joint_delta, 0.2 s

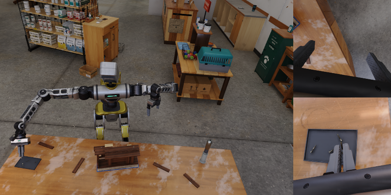R joints 76 95 -99 69 -55 39 -39, 401 -665 59, 59 -1 -80, -6 -100 -3, 6. L joints 127 74 -91 122 -62 113 -86, 299 301 300, 0 1 -100, -65 76 1, 110. Torso joints 335. Base. Camera 1526 -77 1346, -79 20 -58, 20 98 8

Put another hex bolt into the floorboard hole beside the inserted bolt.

R505514572574362580719494 B500500500
